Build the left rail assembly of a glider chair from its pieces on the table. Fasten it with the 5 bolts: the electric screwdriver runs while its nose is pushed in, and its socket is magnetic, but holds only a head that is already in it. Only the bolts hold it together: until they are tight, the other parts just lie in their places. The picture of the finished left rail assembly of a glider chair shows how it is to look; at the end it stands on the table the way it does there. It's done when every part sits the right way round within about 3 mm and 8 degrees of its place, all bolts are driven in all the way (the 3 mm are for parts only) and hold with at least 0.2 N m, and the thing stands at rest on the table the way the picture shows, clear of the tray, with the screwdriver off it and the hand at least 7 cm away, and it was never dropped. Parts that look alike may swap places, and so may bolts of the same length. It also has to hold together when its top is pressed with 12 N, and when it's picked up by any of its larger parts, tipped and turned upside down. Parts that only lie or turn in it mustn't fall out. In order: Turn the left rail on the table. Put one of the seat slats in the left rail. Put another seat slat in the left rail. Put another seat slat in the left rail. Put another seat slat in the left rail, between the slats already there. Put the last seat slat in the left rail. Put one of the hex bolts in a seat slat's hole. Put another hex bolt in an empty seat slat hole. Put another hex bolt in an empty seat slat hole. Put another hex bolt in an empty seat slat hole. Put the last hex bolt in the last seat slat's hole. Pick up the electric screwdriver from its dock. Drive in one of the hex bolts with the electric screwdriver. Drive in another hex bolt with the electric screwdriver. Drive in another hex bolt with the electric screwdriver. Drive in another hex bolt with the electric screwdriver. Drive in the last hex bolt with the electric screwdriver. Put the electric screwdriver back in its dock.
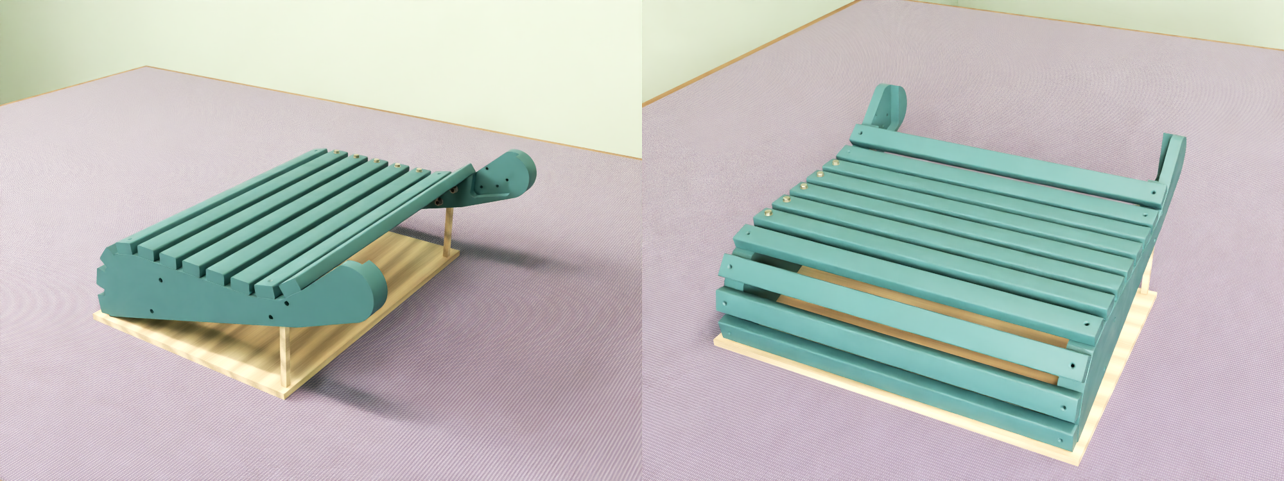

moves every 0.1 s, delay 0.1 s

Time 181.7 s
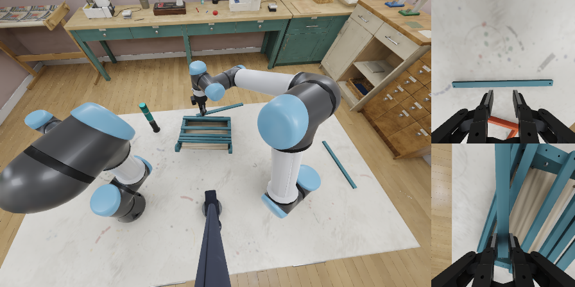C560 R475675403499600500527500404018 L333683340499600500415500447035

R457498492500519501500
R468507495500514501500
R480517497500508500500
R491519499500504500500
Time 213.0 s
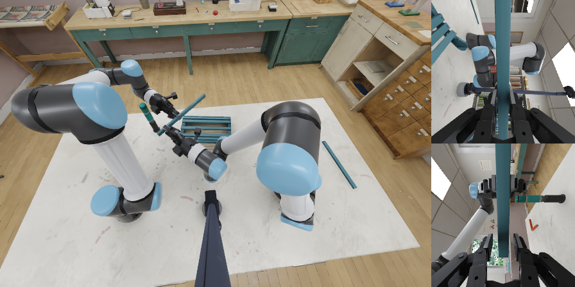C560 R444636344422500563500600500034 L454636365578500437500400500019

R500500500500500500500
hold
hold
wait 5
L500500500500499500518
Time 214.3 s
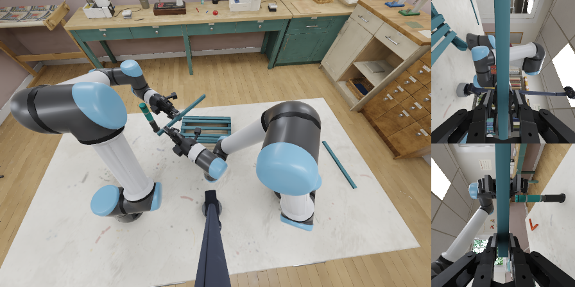C560 R444636344422500563500600499018 L454636365578500437500400500037

L493500506
L488501510
L485501513
L486500512
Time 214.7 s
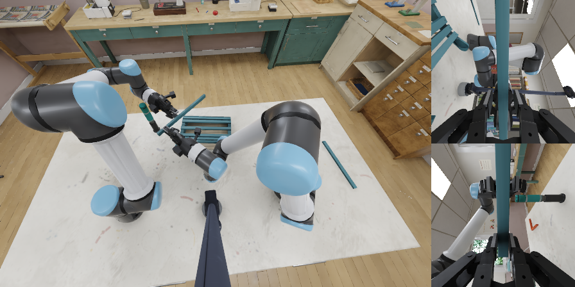C560 R444636344422500563500600499018 L451636367578500438500400500037

L492500507
hold
hold
hold
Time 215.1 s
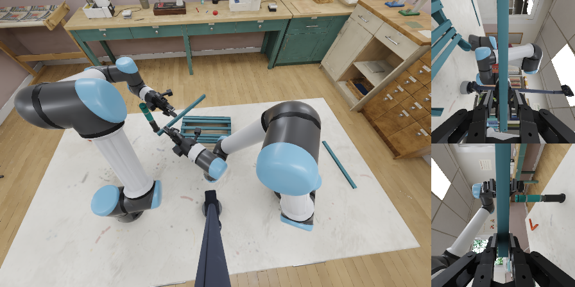C560 R444636344422500563500600499018 L447637371578500438500400500037

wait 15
R500500501500500499500 L499500500
R502500507495500498500 L493500505
R504500514488500496500 L485499509501500501500
R505501523481501492500 L478499506510501505500
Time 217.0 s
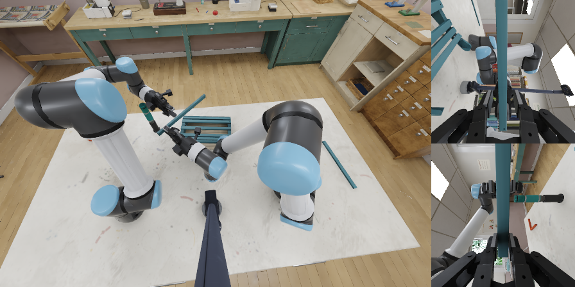C560 R445636345422503563500600497018 L446637371578500438500400500037

R507502530476503489500 L475498500521502511500
R510503534472504488500 L474497492530503516500
R512503534470505487500 L474498486534505519500
R511507531470507486500 L474497484536508521500
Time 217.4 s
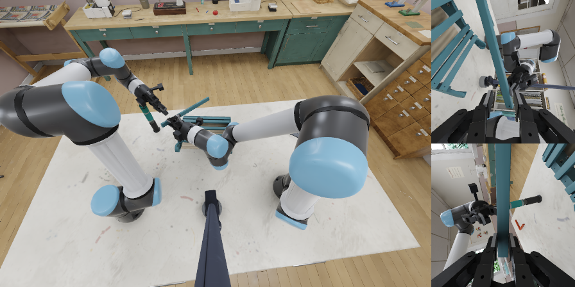C560 R447637358427533559512592463018 L436636372575527439513405473037

R510512527471509486500 L473497485536509523500
R508520521472511485500 L472497485534511524500
R507528515473512484500 L472496485533513524500
R507532512475513484500 L473495486530514524500
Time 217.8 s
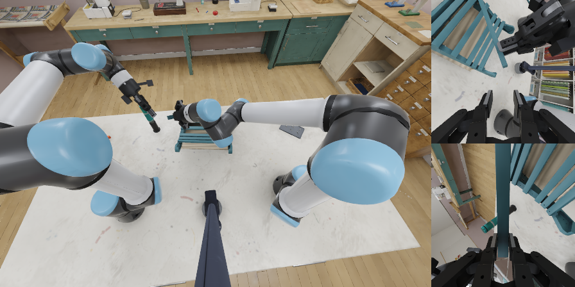C560 R451644370444570544520563425018 L424635365551575458531438428037

R506534511476514484500 L475494487527514525500
R505535510477514483500 L479496490522512522500
R505536510478514482500 L482496492518510518500
R505536509480514481500 L487497493513508515500
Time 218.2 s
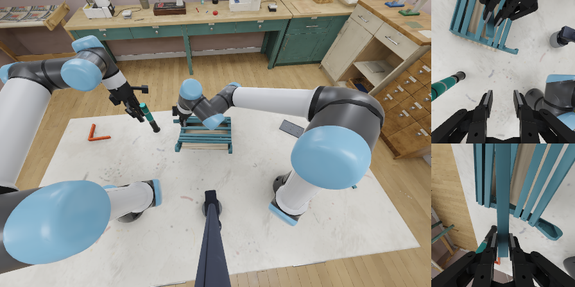C560 R453659375471593522512527404018 L413633360517598486528482406037

R504534508483514482500 L491498495509506511500
R503530506490509489500 L495499497505504506500
R502527504496503495500
R501521502499501499500
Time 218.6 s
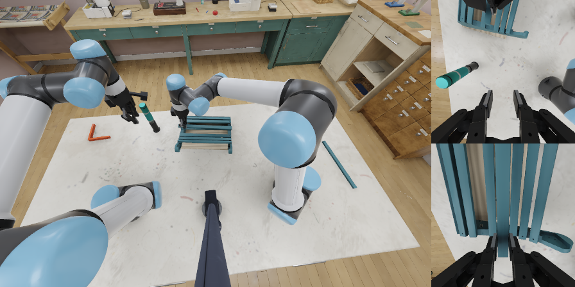C560 R455674378496600501497501400018 L408632358500600500520499402037

R500515500
R500508500500500500500
hold
hold
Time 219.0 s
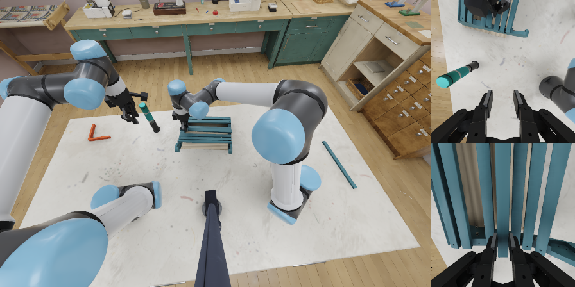C560 R455681379497600500496500400018 L408632358500600500520500402037

hold
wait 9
R500501500
R500503499
R499504499
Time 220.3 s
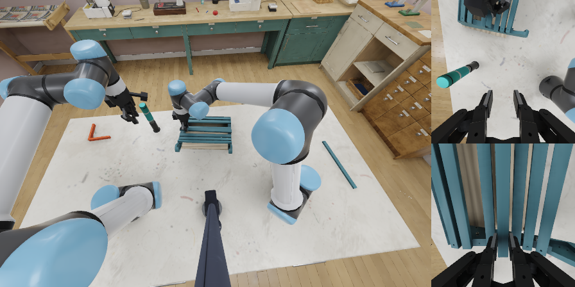C560 R455681379497600500496500400018 L408632358500600500520500402037

R499505500
R500505500
R500505500
R500504500
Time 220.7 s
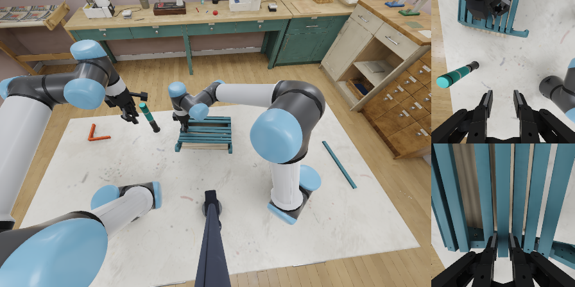C560 R455683379497600500496500400018 L408632358500600500520500402037

R500503500
R500502500
hold
R500500500500500500515
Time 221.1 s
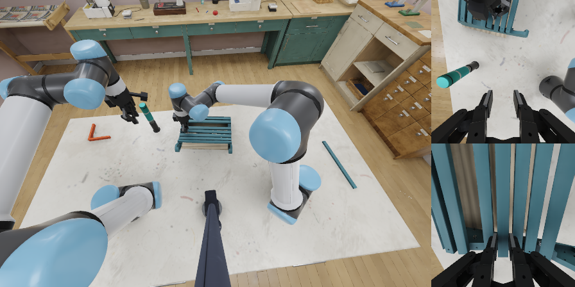C560 R455685379497600500496500400018 L408632358500600500520500402037

R500500500500500500508
hold
hold
R500499500
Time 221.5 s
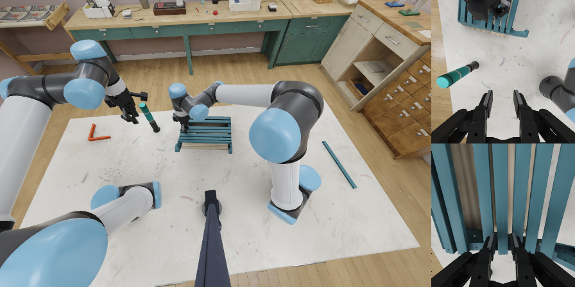C560 R455685379497600500496500400026 L408632358500600500520500402037

R500496500
R500494500
R500493500
R500494500
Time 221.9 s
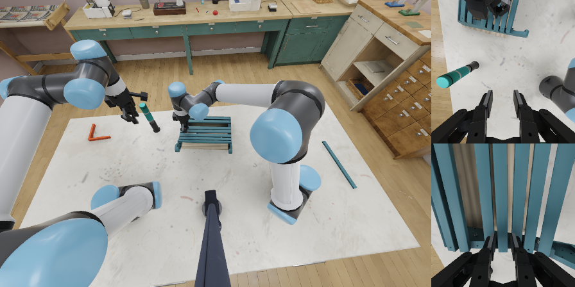C560 R455683379497600500496500400026 L408632358500600500520500402037

hold
hold
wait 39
R501493500
R503484500
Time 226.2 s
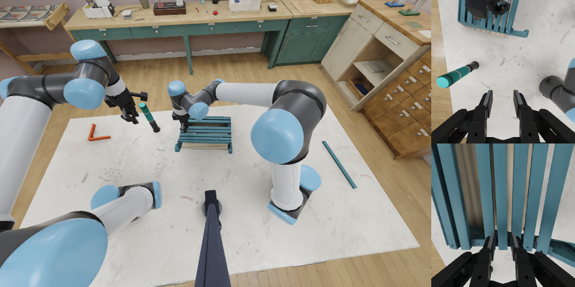C560 R455681379497600500496500400026 L408632358500600500520500402037

R515483500500499500500
R533490501
R546497502500498500500
R551500502
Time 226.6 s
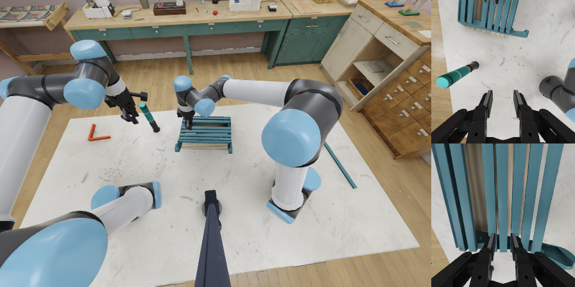C560 R465676379497600500497500400026 L408632358500600500520500402037

R552500502500499499500
R552498504500498499504
R553498505500498499500
R551499504500498499500
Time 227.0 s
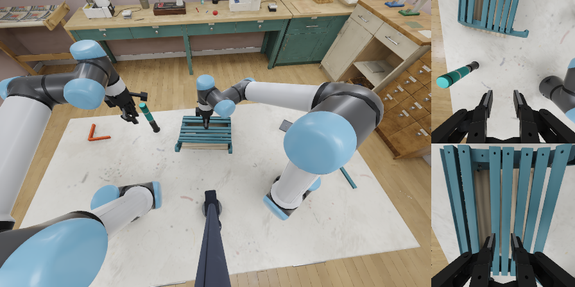C560 R488675380497600501500501400031 L408632358500600500520500402037

R552500503
R552500501500499498500
R552500499500498498500
R553500497
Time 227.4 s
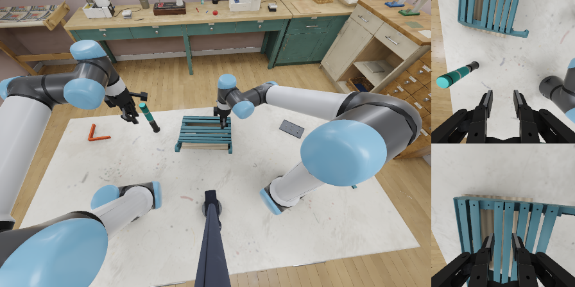C560 R511675381497600501502501400030 L408632358500600500520500402037

R553501496500499499503
R553501495500498499500
R553499495500498498495
R553498494500498498500
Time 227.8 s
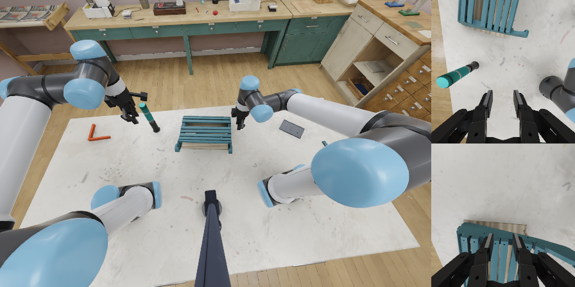C560 R534676379497600501505501400033 L408632358500600500520500402037

R552499493
R552500492500499499500
R552499491499498499500
R552499490
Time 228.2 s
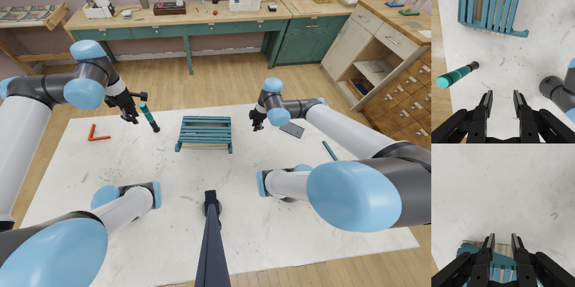C560 R557675375497600501507501400029 L408632358500600500520500402037

R552499489500499498504
R551500489500498498500
R551500489500498498497
R551499489
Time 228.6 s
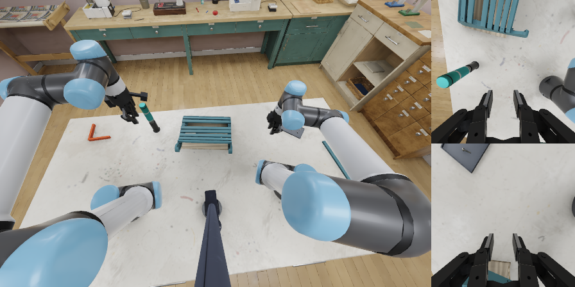C560 R579675370498600501510501401033 L408632358500600500520500402037

R551500488499499498500
R551502487499498499500
R552502485499498499500
R552501484
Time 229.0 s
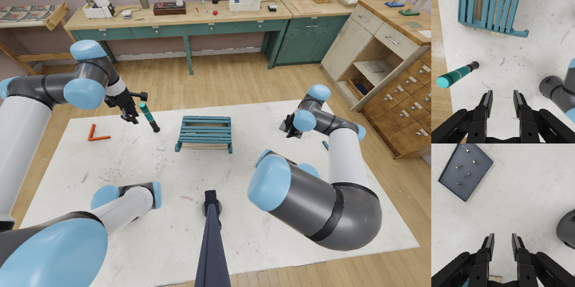C560 R601676365498600501512501401031 L408632358500600500520500402037

R551502482499498498500
R549504482499498499505
R549504482500498499500
R549504482
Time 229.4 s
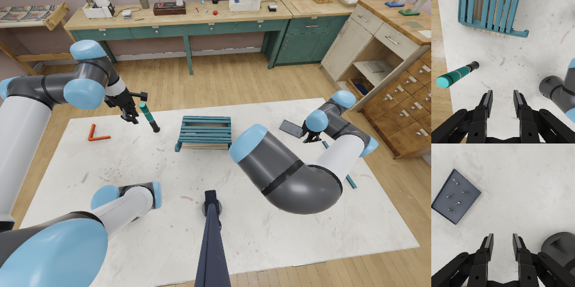C560 R623678357499600501515501401037 L408632358500600500520500402037

R549504482499499498500
R550505481499498498497
R550505479
R549505478499499499500
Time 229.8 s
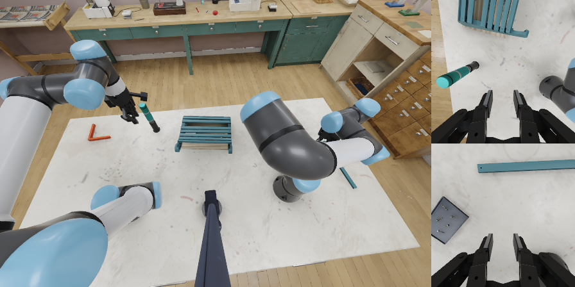C560 R644680348500600501518501402032 L408632358500600500520500402037

R548506477499498499500
R545505479
R541504481500499499500
R534503483500499499500
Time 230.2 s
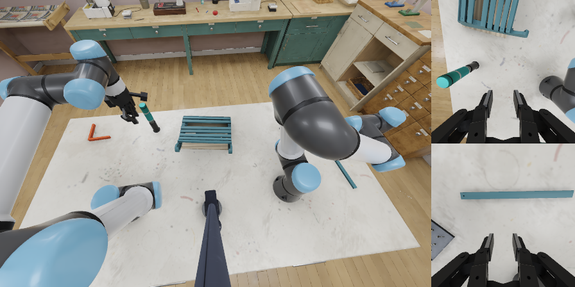C560 R664682339500600500520501402033 L408632358500600500520500402037

R525502487499499498504
R518502491
R511501494500500499496
hold
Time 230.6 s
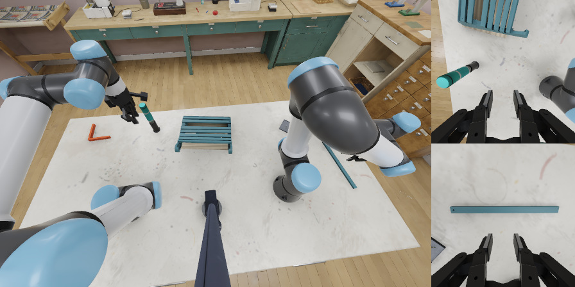C560 R674683333500600500521500402037 L408632358500600500520500402037

R501500500
hold
hold
hold
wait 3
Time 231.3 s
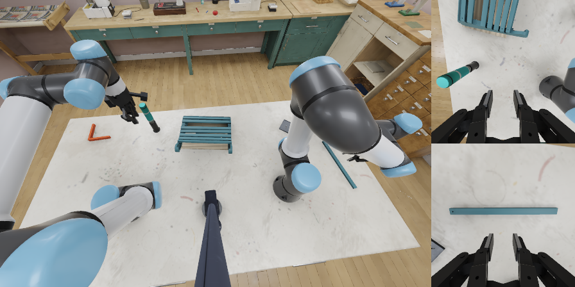C560 R675683333501600500521500402034 L408632358500600500520500402037

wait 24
R501501496500494500500
R504504491500485500500
R507507485500475500500
R510509480500466500500
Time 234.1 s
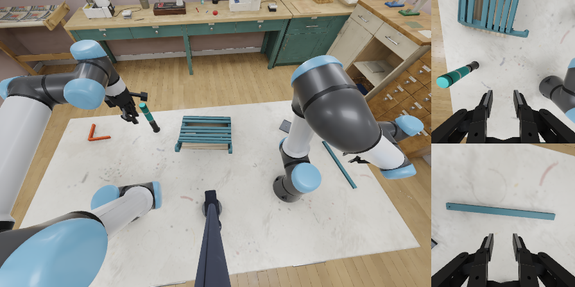C560 R676684330501600500536500407034 L408632358500600500520500402037

R511510477499460500500
R512511476499458499500
R512511475500457499500
R512511474500456499500
